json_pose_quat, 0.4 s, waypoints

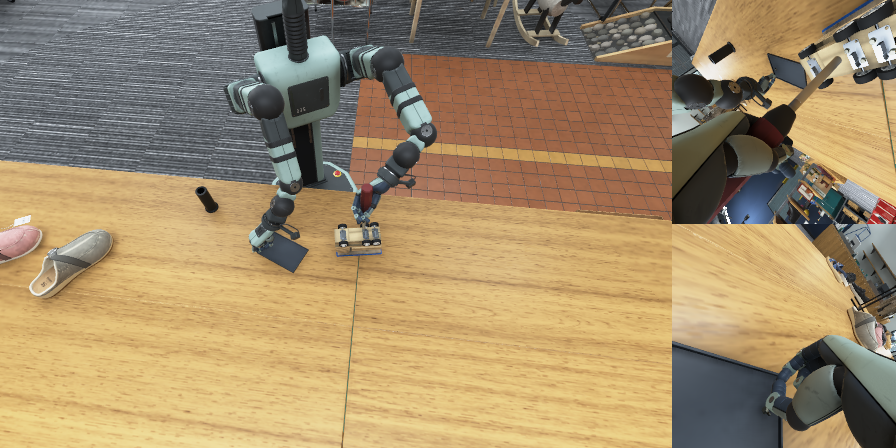R 503 -325 22, 0 -3 -100, 10 -99 3, 0, tips 15 33 90, 16 44 92, 6 36 58, -9 35 51. L 643 -29 227, 80 -47 -38, 60 71 36, 0, tips 15 -52 99, 18 -64 105, 4 -33 102, -10 -49 102. Base. Camera 1013 -270 983, -45 18 -87, 40 92 -1
{"right": {"position": [0.503, -0.325, 0.022], "rotation": [0.013, 0.999, 0.049, -0.002], "gripper": 0.000, "thumb": [0.015, 0.033, 0.090], "index": [0.016, 0.044, 0.092], "middle": [0.006, 0.036, 0.058], "ring": [-0.009, 0.035, 0.051]}, "left": {"position": [0.643, -0.029, 0.227], "rotation": [0.554, 0.376, 0.742, -0.036], "gripper": 0.000, "thumb": [0.015, -0.052, 0.099], "index": [0.018, -0.064, 0.105], "middle": [0.004, -0.033, 0.102], "ring": [-0.010, -0.049, 0.102]}, "base": [0.000, 0.000, 0.000]}

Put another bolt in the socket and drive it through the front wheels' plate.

{"right": {"position": [0.490, -0.307, 0.035], "rotation": [0.021, 0.975, 0.221, 0.004], "thumb": [0.015, 0.035, 0.090], "index": [0.016, 0.042, 0.090], "ring": [-0.008, 0.035, 0.051]}, "left": {"position": [0.636, -0.038, 0.229], "rotation": [0.527, 0.362, 0.765, -0.084], "thumb": [0.017, -0.077, 0.081], "index": [0.018, -0.057, 0.104], "middle": [0.005, -0.026, 0.097], "ring": [-0.010, -0.050, 0.102]}}
